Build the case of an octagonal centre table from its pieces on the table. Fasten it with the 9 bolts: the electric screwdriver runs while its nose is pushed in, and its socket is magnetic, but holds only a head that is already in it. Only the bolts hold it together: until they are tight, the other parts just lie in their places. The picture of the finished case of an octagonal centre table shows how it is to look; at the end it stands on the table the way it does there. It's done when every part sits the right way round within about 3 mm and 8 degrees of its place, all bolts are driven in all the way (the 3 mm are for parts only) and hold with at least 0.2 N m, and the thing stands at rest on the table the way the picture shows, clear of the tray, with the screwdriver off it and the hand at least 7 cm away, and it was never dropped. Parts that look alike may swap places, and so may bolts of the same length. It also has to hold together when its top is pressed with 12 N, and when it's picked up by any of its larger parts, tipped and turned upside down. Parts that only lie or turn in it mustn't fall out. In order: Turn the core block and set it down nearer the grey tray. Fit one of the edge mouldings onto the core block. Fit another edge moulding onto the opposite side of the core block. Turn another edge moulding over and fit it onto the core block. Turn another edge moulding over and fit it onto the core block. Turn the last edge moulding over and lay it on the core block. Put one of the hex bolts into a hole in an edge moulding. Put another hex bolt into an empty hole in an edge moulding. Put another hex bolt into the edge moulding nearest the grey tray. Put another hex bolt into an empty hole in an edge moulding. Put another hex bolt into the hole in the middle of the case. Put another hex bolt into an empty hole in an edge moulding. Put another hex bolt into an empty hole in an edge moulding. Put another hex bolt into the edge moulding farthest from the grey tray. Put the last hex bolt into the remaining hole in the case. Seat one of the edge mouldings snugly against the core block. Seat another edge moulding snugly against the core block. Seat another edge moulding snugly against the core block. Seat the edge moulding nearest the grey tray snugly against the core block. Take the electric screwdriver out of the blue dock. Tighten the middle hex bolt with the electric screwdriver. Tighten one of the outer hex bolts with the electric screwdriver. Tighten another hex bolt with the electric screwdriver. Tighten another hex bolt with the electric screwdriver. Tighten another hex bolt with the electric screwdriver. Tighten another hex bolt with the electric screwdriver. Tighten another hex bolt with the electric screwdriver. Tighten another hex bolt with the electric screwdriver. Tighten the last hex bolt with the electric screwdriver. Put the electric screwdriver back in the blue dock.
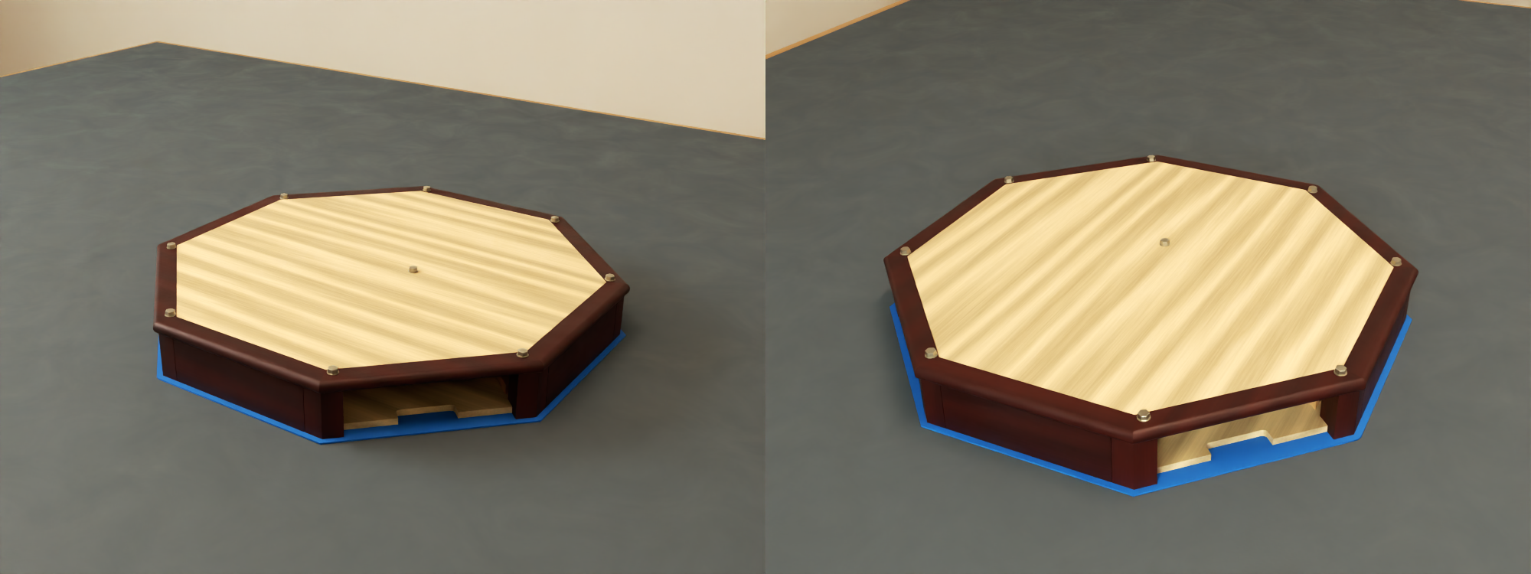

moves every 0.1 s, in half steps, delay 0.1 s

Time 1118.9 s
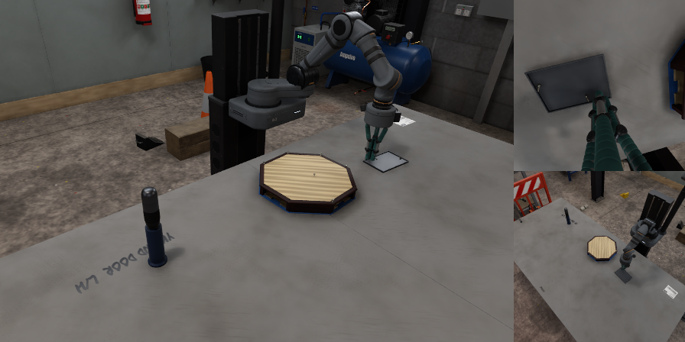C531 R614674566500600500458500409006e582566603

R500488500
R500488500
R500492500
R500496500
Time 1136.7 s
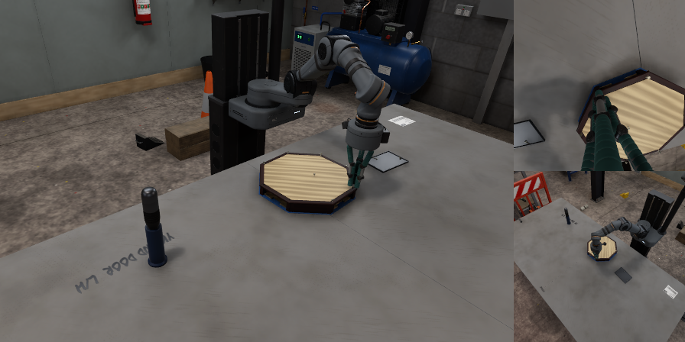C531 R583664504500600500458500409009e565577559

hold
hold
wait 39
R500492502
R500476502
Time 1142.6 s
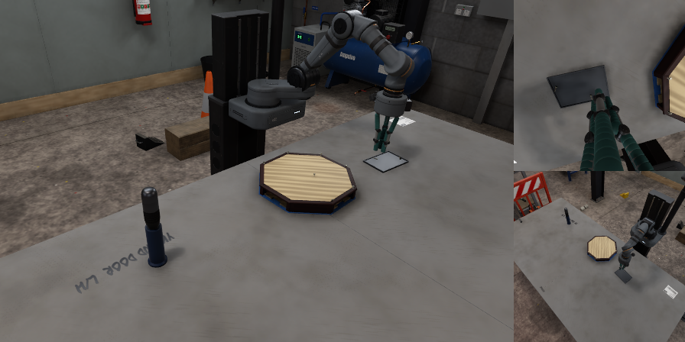C531 R619662562499600500460499409014e582565601

R509538515
R502538506e512518501
R500530500
hold
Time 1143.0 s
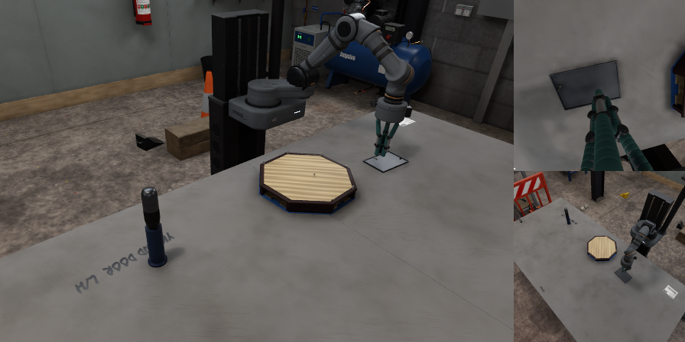C531 R622670566499600500460500409011e586568603

hold
hold
hold
hold
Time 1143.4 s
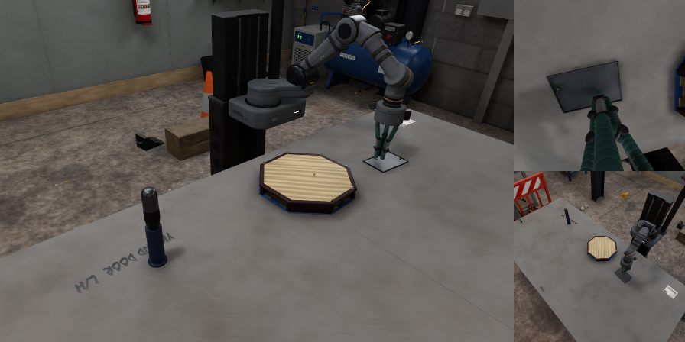C531 R622672566499600500460500408011e586569602

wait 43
R500502502
R495508508500498500500
R491514515
R493516511
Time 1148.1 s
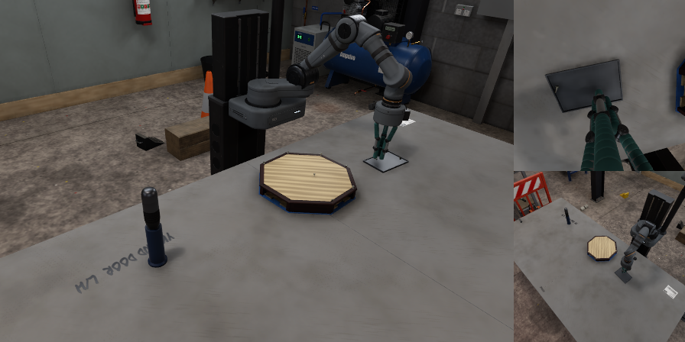C531 R621673567499600500461500408011e586569603

R494516504
R498512502
R500508502
hold
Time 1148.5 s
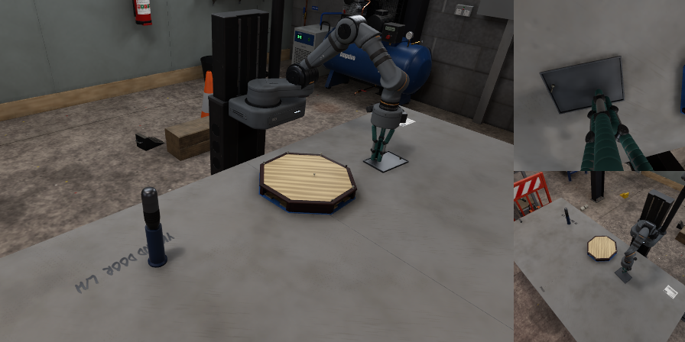C531 R620676568499600500461500408011e586569603

R500504500
R500504500500500500489
hold
hold
hold
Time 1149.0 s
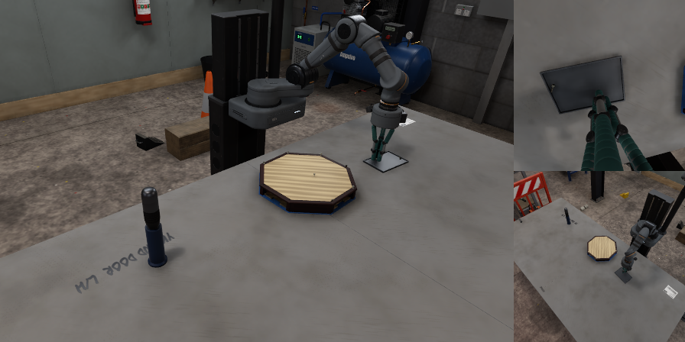C531 R620676569500600500461500408006e586569604

hold
hold
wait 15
R500498500
R500490500
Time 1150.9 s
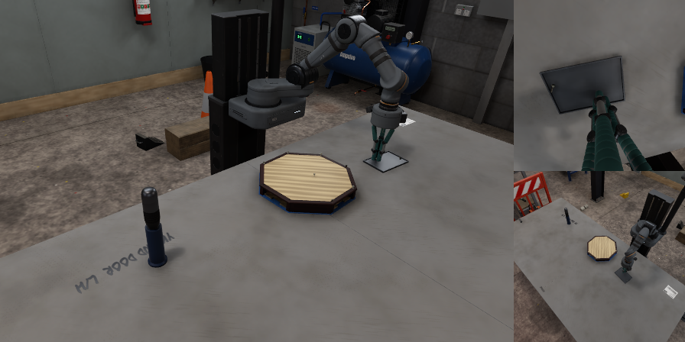C531 R620676568500600500461500408005e586569604

R502486498500502500500
R502496496500504500500
R502506498500506500500
R502508500
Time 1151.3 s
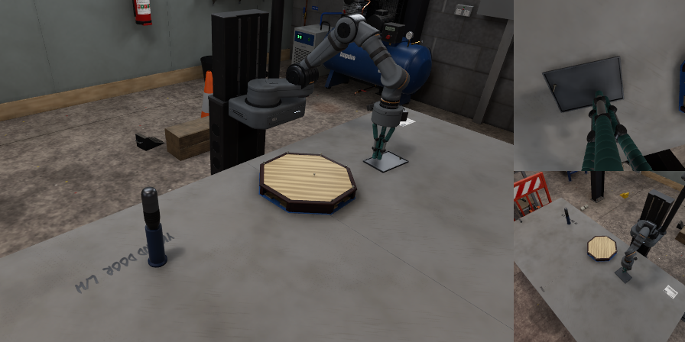C531 R620674568500600500459500409005e586569604

R500506502
R498506502
R498504500500500500514
R500502500
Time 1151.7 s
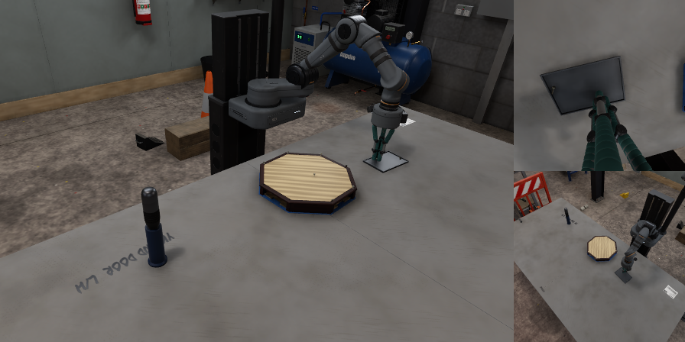C531 R621676568500600500458500409005e586569604

R500502500
R500504502
R500506502500500500490
R498506504
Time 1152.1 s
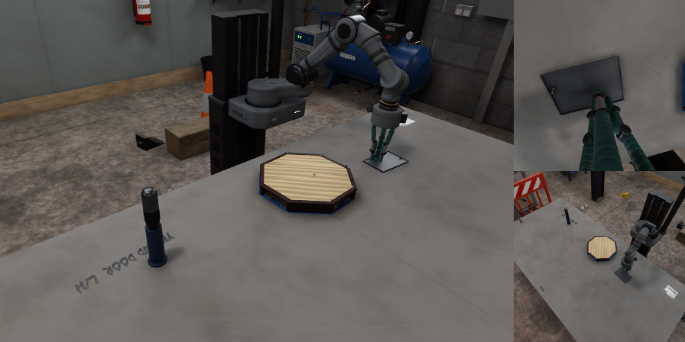C531 R620676568500600500458500409019e586569603

hold
R498504502500500502496
R498502502
R498502502
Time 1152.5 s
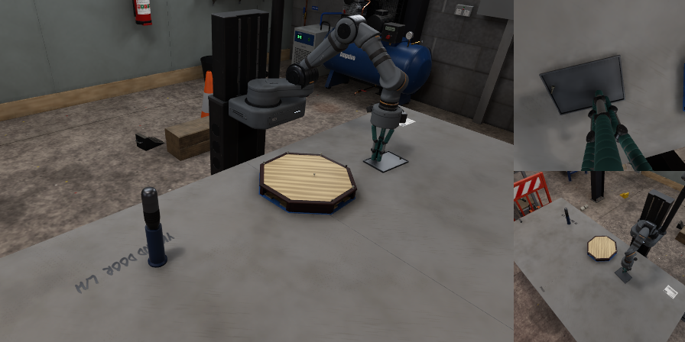C531 R620676569500600500458500409007e586569604

R496502504
hold
hold
hold
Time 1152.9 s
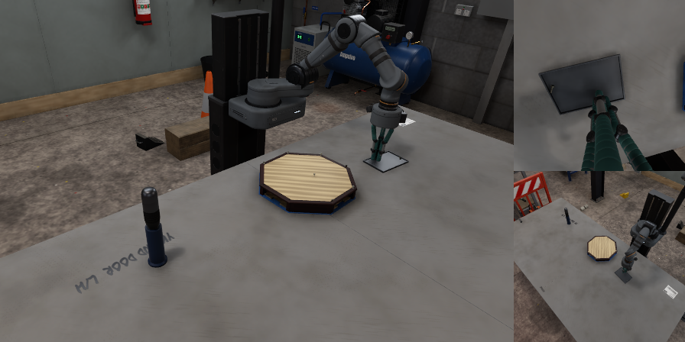C531 R620676569500600500458500409008e586569604

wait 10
R498500504
R498498504
hold
R498496502
hold
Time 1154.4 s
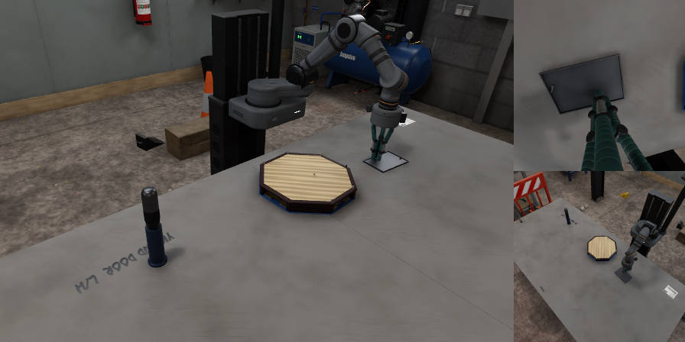C531 R620676569500600499458499409008e586569604

R496496504
hold
R496498504
R496496504
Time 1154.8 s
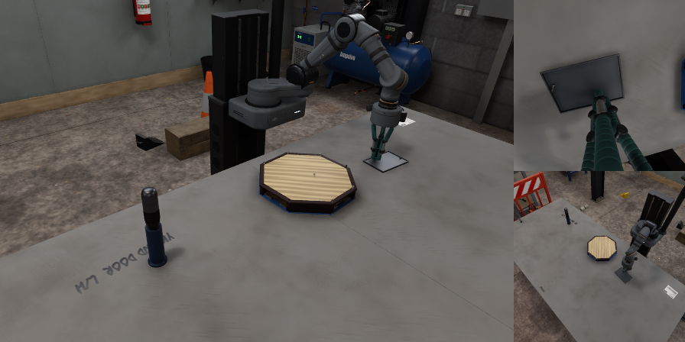C531 R620675569500600499458499409008e585568605

hold
R498498504
R500498502
R498498500
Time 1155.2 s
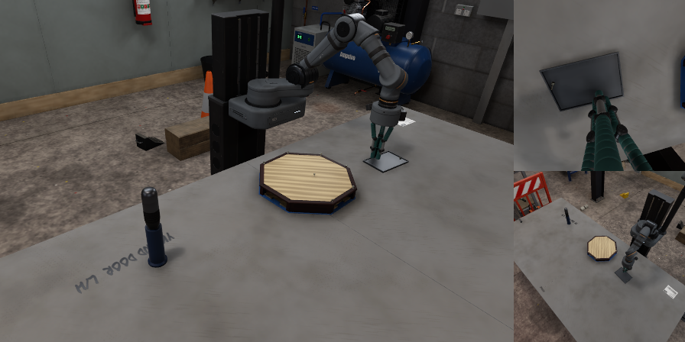C531 R620674570499600500458500409007e585568605

hold
R498498502
hold
hold
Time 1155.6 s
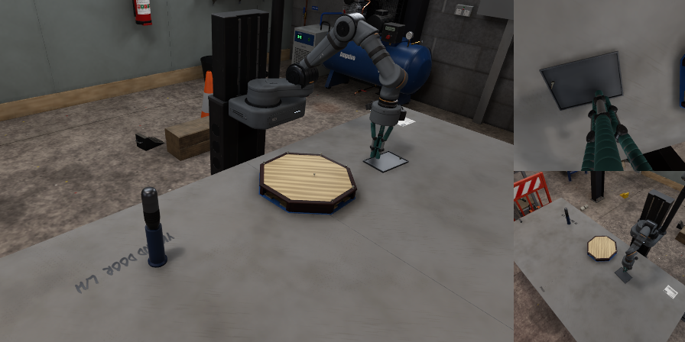C531 R619674570499600500458500409007e585568605

R500502500
hold
hold
R500502500500500500503
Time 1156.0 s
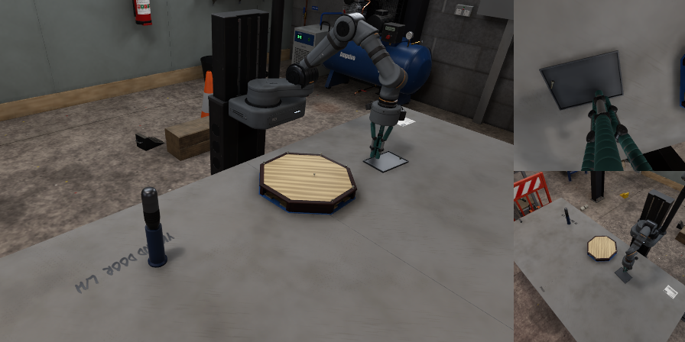C531 R619674570499600500458500409007e585568605

R500502500500500500503
R500500500500500500503
R500498500500500500496
hold
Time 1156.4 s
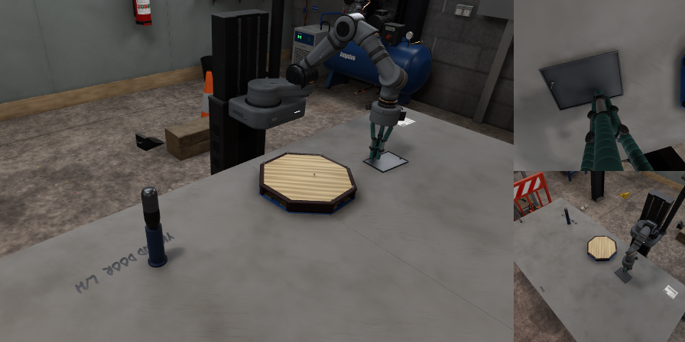C531 R619674570499600500458500409011e585568605

R500500500
hold
hold
hold
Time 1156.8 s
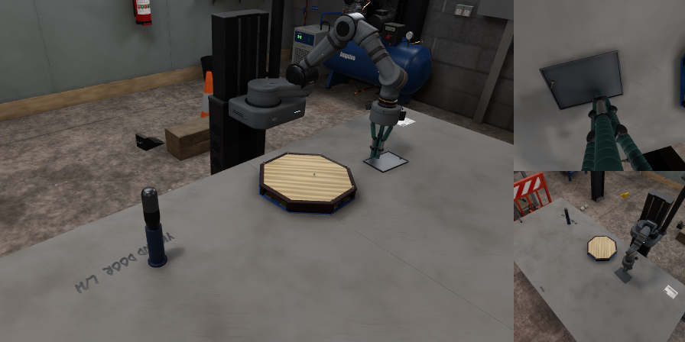C531 R619674570499600500458500409006e585568605

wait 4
R500498500
R500496500
R500492500
R500488500
R500488500
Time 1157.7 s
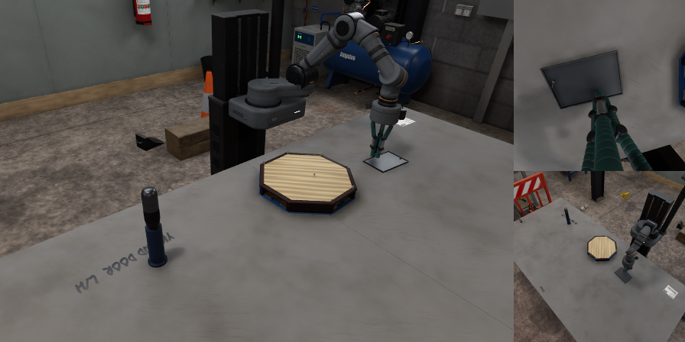C531 R619673570499600500458500409006e585567606

R500490500
hold
hold
hold
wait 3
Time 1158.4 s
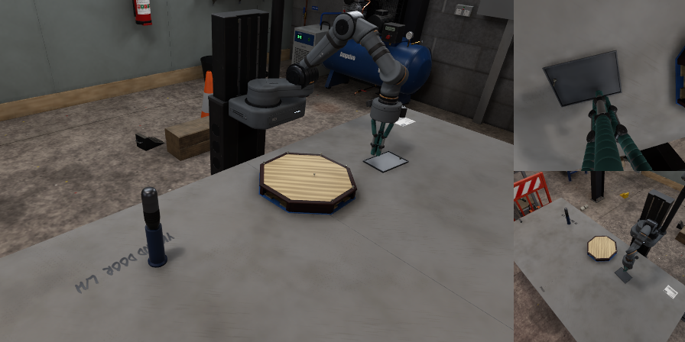C531 R619671570499600500458500409006e584567606

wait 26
R498488500
R496470498
R492456495
R483452491500502500500
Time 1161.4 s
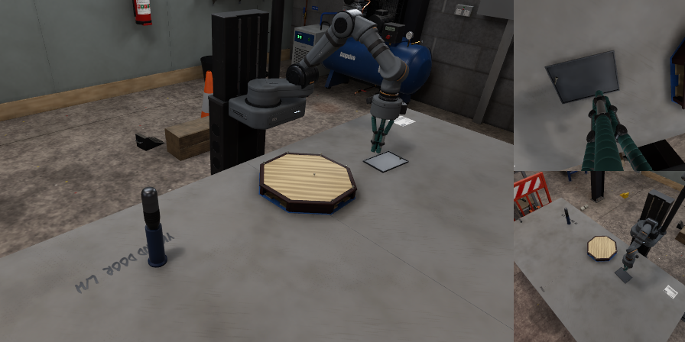C531 R619667570499600500458500409006e583565607

R468458480500504500500
R454468469502506500500
R437480460502510500500
R424492451500512502500
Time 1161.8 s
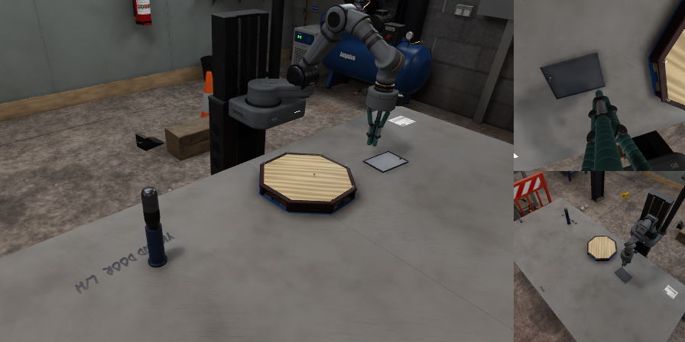C531 R611658565500600500454500411006e577561607

R416498446500514502500
R416500444500514500500
R416500446500514500500
R416500446500514502500
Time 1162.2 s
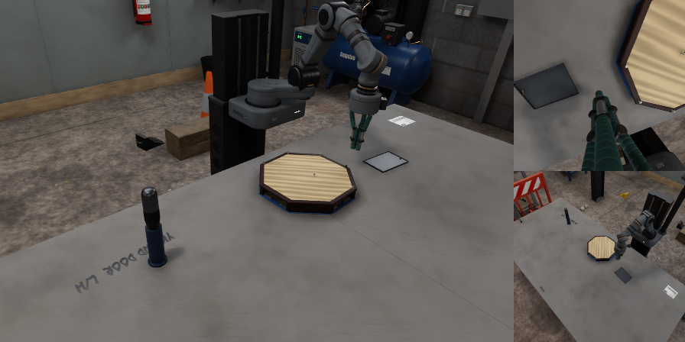C531 R592658553500600500445500416006e569559602

R414500446500512502500e469506466
R414502446500512502500
R416500446500514500500
R414500444500514500500
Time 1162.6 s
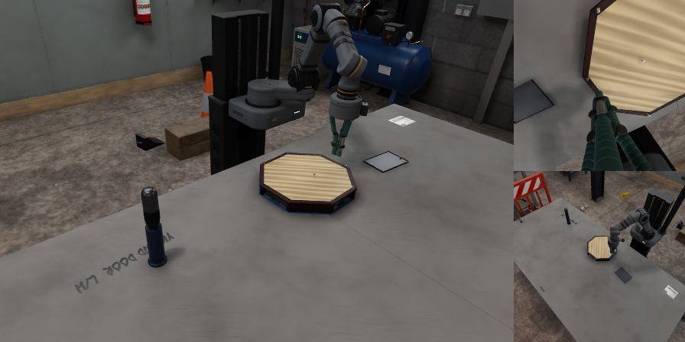C531 R574658542500600501437500422006e561559594

R414500444500514502500
R414500446498514502500
R416500448498514502500
R414498448500514500500
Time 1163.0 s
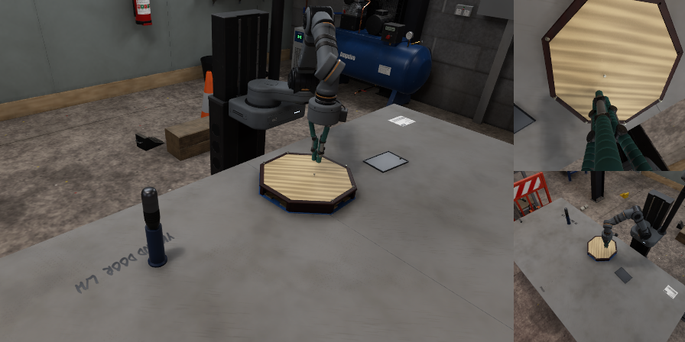C531 R555658530500600500429500429006e553560585

R416500448500512500500
R416502448500512500500
R416500448498514502500
R414500446498514502500
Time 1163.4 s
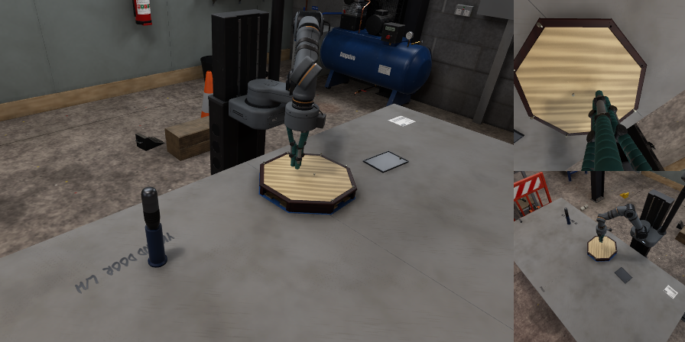C531 R536658518500600501423501437006e544562574

R416500446500514500500
R416502446500514500500e450528449
R429508455498510500500
R452514469498508500500
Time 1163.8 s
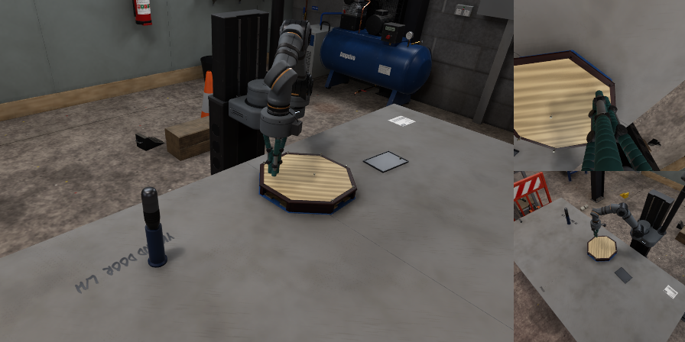C531 R518658507500600501416501445006e533567562

R475522482
R489530493
R498524498
R500510500
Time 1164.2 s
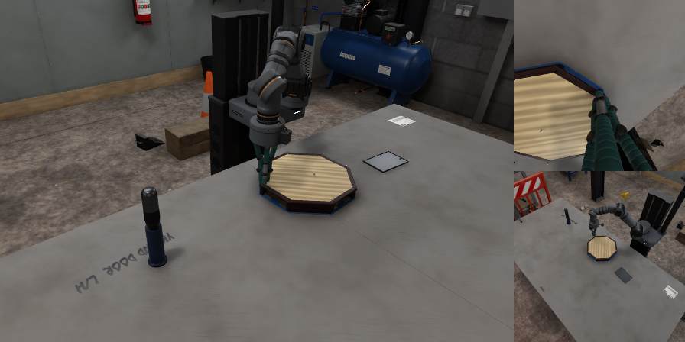C531 R513663503500600501415501447006e528571557

hold
hold
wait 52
R500502502
R502502504
